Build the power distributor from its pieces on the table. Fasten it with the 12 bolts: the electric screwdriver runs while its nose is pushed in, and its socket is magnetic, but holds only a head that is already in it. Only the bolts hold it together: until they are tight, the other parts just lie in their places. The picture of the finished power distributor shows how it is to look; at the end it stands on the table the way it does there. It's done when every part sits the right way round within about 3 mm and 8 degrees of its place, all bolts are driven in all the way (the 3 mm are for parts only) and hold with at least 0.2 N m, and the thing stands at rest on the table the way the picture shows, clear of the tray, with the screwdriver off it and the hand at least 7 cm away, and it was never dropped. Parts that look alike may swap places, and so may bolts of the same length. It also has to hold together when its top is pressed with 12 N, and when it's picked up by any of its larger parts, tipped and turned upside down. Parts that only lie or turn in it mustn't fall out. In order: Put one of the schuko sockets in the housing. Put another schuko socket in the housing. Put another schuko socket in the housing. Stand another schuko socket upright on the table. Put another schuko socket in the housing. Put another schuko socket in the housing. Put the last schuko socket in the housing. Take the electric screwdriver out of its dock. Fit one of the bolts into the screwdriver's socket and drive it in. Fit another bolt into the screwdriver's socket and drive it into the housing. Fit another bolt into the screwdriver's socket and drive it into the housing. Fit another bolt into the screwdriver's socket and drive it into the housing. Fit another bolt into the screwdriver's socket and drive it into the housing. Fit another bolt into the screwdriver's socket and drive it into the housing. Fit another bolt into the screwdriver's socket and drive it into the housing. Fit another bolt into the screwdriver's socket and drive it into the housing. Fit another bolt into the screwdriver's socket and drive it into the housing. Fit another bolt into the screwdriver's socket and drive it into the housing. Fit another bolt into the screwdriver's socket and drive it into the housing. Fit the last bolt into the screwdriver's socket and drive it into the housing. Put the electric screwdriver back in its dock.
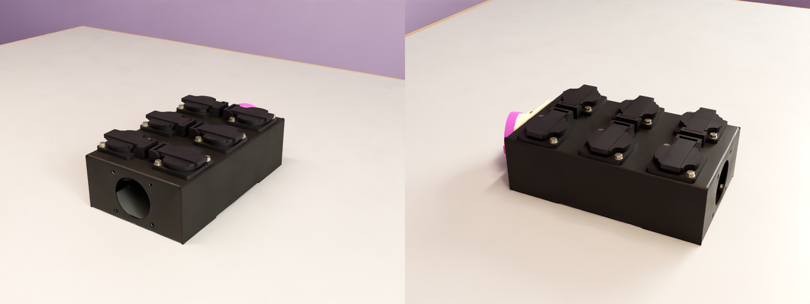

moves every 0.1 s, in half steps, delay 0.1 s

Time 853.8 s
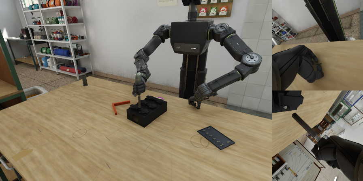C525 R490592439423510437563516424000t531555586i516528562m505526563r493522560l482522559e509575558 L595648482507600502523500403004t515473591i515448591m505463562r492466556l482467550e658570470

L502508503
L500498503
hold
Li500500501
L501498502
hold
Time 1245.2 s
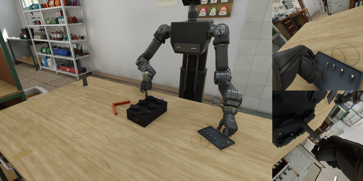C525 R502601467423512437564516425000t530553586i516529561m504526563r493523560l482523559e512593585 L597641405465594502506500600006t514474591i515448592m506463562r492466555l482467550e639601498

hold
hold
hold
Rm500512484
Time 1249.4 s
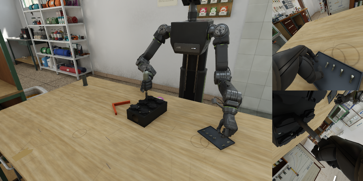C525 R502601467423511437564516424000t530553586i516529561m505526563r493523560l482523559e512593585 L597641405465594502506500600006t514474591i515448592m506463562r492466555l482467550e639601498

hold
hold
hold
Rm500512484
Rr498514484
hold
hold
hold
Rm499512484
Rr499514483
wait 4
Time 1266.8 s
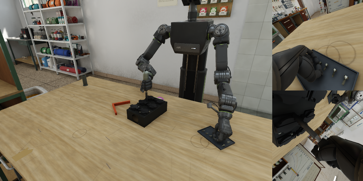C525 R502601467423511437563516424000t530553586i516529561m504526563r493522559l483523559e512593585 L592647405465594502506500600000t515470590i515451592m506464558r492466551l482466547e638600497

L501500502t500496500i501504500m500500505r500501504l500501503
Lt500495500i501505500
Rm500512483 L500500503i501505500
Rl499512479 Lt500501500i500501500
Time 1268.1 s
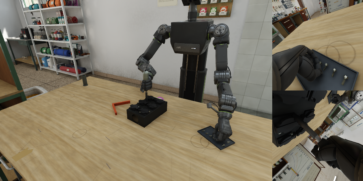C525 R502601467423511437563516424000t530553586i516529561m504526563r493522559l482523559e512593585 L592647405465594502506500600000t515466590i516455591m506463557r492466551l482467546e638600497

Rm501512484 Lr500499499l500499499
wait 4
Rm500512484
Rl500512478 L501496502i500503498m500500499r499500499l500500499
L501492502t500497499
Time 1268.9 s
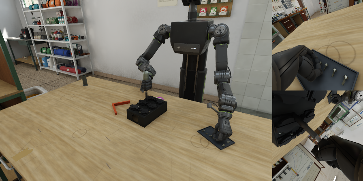C525 R502601467423511437563516424000t530553586i516529561m505526563r493522559l482523558e512593585 L592647405465594502506500600000t515466590i516455592m506462556r492465550l482466545e638600497

L501488502t500498499
Rm499512484 L504482502i500502499
L514476502m500500501
L523472501r500500501l501500501
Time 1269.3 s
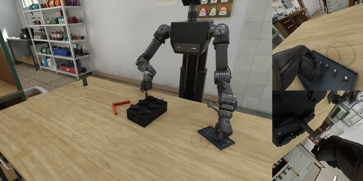C525 R502601467423511437563516424000t530553586i516529561m504526563r493522559l483523559e512593585 L592645405465594502506500600000t515466590i516455592m506463555r491465549l482466544e638601497

L530470500
Rr497515485 L527474500
hold
Ri501507484 L508492501
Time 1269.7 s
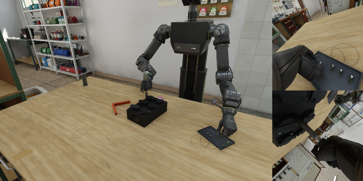C525 R502601467423511437563516424000t530553586i516529561m504526563r492522560l483523559e512593585 L597641405465594502506500600000t515466590i516455592m506463556r491465550l482466545e641601498

Rr498515485l499512479 Lm500501501
hold
hold
hold
hold
Rm500512483
Rl498511479
Ri500507484r499515485
hold
hold
hold
hold
hold
Rm501512484
Rr498515485
Rl499512478
hold
hold
Rl499512478
Rm500512484
hold
hold
Rm499512484
hold
hold
hold
hold
Rl500512478
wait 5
Rl499512478
hold
Rm500512483
hold
Rr497515485
Rl498511479
hold
Rr498514484
hold
hold
Rr499514484
hold
hold
Rr498514483
Lt500499500
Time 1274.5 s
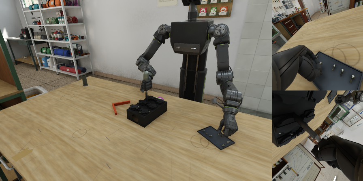C525 R502601467423511437563516424000t530553586i516529561m504526563r493523560l482523559e512593585 L597641405465594502506500600000t515466590i516455592m506464557r491465550l482466545e641601498

Rl500512478
Rm501512484
Lt500498499
Rr499514483
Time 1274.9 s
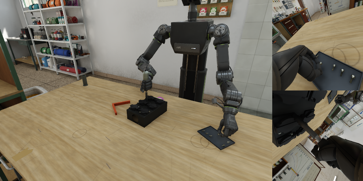C525 R502601467423511437563516424000t530553586i516529561m505526563r493523560l483523559e512593585 L597641405465594502506500600000t515467590i516455592m506464557r491465550l482466545e641601498

hold
hold
Rm500512484
hold
Rm499512484
hold
hold
Rl498512479
hold
Rl499512479
Rr498514482
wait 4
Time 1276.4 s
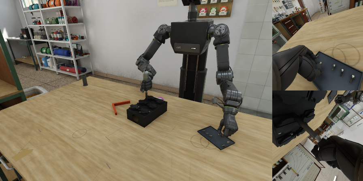C525 R502601467423511437563516424000t530553586i516529561m505526563r493522560l482523559e512593585 L597641405465594502506500600000t515467590i516455592m506464557r491465550l482466545e641601498

hold
hold
Rr498515484
Rl498511479
hold
Rl499512479
hold
Rm500512484
hold
Rr498515485
hold
Ri499508484
hold
hold
hold
hold
Ri500507484
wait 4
Rm501512484
hold
R501496502 L500498507
R502492503 L501498524500498500500
R502486503 L499500546
R502472503 L501500572500496500500e520530557
R504462505m500512484l498511478 L501500592500496500500e536532568
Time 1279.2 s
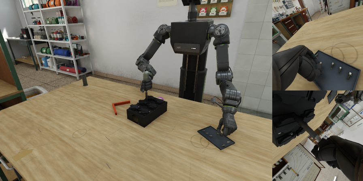C525 R502600467423511437564516424000t530553586i516529561m505526563r493522560l482523559e511593585 L597641409465594502505500600000t515467590i516455592m506464557r491465550l482466545e643604503

R502458503 L502500603500494500500e548528574
R502460503 L500502607e555522574
R501472502m499512484 L498504611500496500500
Rr499515485 L495504614501496502500e546516575
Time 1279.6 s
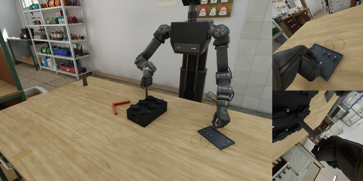C525 R502594467423511437563516424000t530553586i516529561m505526563r493522560l482522558e508590584 L597641426466594500502500600000t515467590i516455592m506464557r491465550l482466545e651608516

L494502616501494502500e543510575
Rl499512478 L494500616e550504567
Rr498515485 L496500615503496500500e547500567
Rl500512478 L497500614502496499500e551494562
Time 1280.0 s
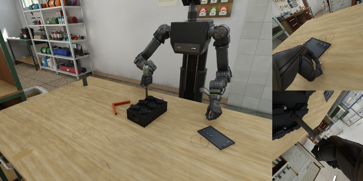C525 R502593467423511437564516424000t530553586i516529561m504526563r493522560l482523558e508590584 L596641445465594499498500600000t515467590i516455592m506464557r491465550l482466545e659610529

L499500613502494499500e547492563
L498500611e539490566
L498502611501496502500e539488563
L498504608501496502500e537486560
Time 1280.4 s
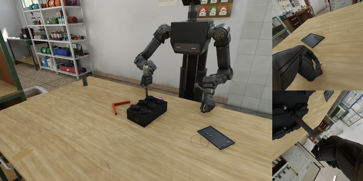C525 R502593467423511437564516424000t530553586i516529561m504526563r493522560l483523559e508590584 L596641463466594498495500600000t515467590i516455592m506464557r491465550l482466545e666608540

L499506603501496502500e541482545
Ri501507484m500512483 L501508589501496502500e531484539
L503516560
L502524533500498500500
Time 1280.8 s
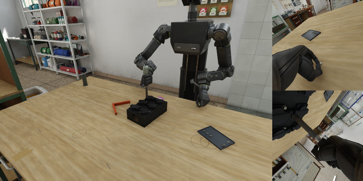C525 R502593467423511437564516424000t530553586i517529561m504526563r493522560l483523559e508590584 L596643481465594497492500600000t514466590i516455592m506464557r491465550l482466545e672606548

hold
Ri500507484 L501512504
hold
L501500502
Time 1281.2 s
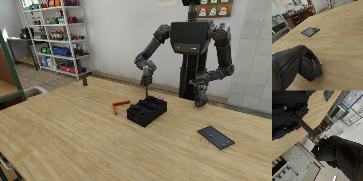C525 R502593467423511437564516424000t530553586i517529561m505526563r493522560l483523559e508590584 L596646482466594497492500600000t515466590i516455592m506464557r491465550l482466545e672605550

hold
Rl498512478
hold
Rl499512478
hold
L501500502
L501504502
Rm501512484 L501508502
L500510500
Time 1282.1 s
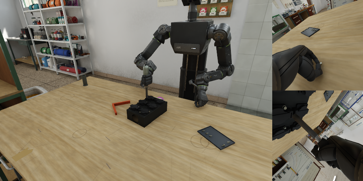C525 R502593467423511437564516424000t530553586i517529561m505526563r493522560l482523559e508590584 L595646482466594497492500600000t514466590i516455592m506464557r491465550l482466545e672605550

L501510502
L501508502
L501508502
Rm500512484r497515485 L501508502
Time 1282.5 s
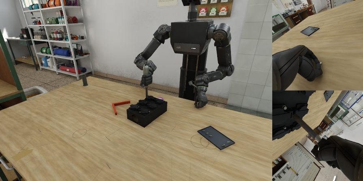C525 R502593467423511437564516424000t530553586i517529561m505526563r493522560l483523559e508590584 L595648482466594497492500600000t514466590i516455592m506464557r491465550l482466545e672605550

L501498502
Rm499512484
hold
hold
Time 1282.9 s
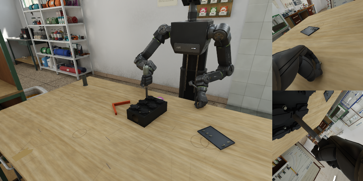C525 R502593467423511437564516424000t530553586i517529561m505526563r492523561l482523559e508590584 L595648482466594497492500600000t514467590i516455592m506464557r491465550l482466545e672606550

Rr499514484
Rl498511478
hold
hold
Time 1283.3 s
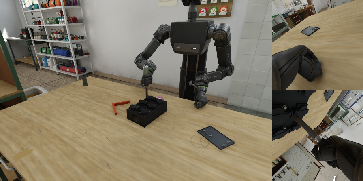C525 R502593467423511437564516424000t530553586i516529561m504526563r493523561l482522558e508590584 L595648482466594497492500600000t514466590i516455592m506464557r491465550l482466545e672606550

hold
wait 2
Rr498514483
Rl499512478
hold
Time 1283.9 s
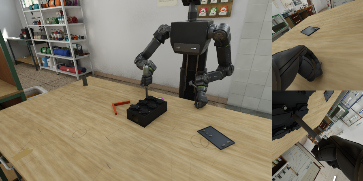C525 R502593467423511437564516424000t530553586i516529561m505526563r493522559l482523558e508590584 L595648482466594497492500600000t514466590i516455592m506464557r491465550l482466545e672606550

Rl500512478
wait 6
Rr499514483
hold
hold
Rm500512484
Rl499512479
hold
hold
Rr498514482
hold
Ri499508484
hold
hold
hold
hold
Rr498515484l498511479
hold
Ri500507484l499512479
Lt500499500i500501500
Lt500501500i500499500
hold
Lt500503500i500498500
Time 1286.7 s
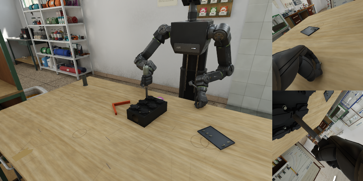C525 R502593467423511437564516424000t530553586i516529561m505526563r493522559l482523559e508590584 L595648482466594497492500600000t514467590i516454592m506464557r491465550l482466545e672606550

Rr498515485 Li499497500m500500501r500500501
Lm500500503r500500502l500501502
Li500498500m500500502r500500503
Lt500502500i500498500m500500502l500501503
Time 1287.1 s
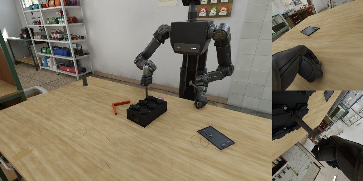C525 R502593467423511437564516424000t530553586i516529561m505526563r493522560l482523559e508590584 L595648482466594497492500600000t514469590i515451592m506464559r491465552l482467547e672606550

Lt500503501i500497500m500500502l500501502
Lm499500503r500500502l500501502
hold
Lt500501500m500500502l500500501
Rm501512483 Lr500501501
hold
L500496500
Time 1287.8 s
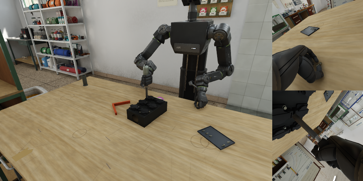C525 R502593467423511437564516424000t530553586i516529561m505526563r493522560l482523559e508590584 L595648482466594497492500600004t514472591i515448592m505464562r491466555l482468550e672606550

L500490500
L498478501500502500500
Rm500512484r499515485 L500470503500506500500
L498472501500524497500
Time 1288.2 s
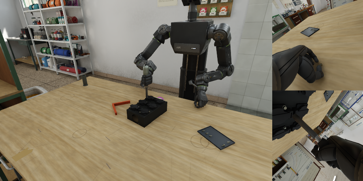C525 R502593467423511437564516424000t530553586i516529561m505526563r493522560l482523559e508590584 L595644482466594498494500600004t514473591i515448592m506464562r491466555l482468550e672606549

L497480500499546496500
L498490497498566494500
Rr498515485 L499494496498578494500e581458375
Rm499512484 L498496497498582494500
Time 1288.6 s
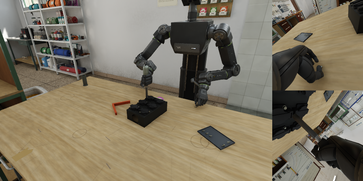C525 R502593467423511437564516424000t530553586i516529561m505526563r493522560l482523559e508590584 L594643482470595507525501597004t514473591i515448592m506464562r491466555l482468550e681602536

L496494498498586494500
L497496500496586495500
Ri501507484 L497496500496586495500
L497496500495584496500
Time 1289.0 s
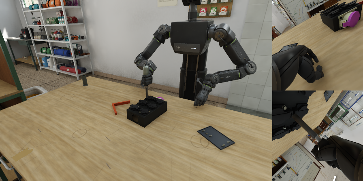C525 R502593467423511437563516424000t530553586i517529561m504526563r493522560l482523559e508590584 L593642482481596519573501569004t514473591i515448592m506464562r491466555l482468550e690592513

L498496497495584496500
L498496497495584496500
Ri500507484 L498496497495584496500
Rl498511478 L496494498494584499500
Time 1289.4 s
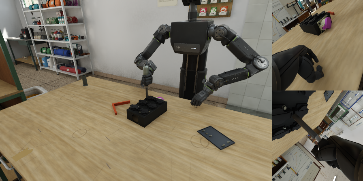C525 R502593467423511437563516424000t530553586i517529561m504526563r493522560l482523559e508590584 L593642482493597521595500532004t514473591i515448592m506464562r491466555l482468550e689580494

L496494498494584499500
L496494501494584502500
L494496502494586502500
Rr498515485 L495496504492586503500
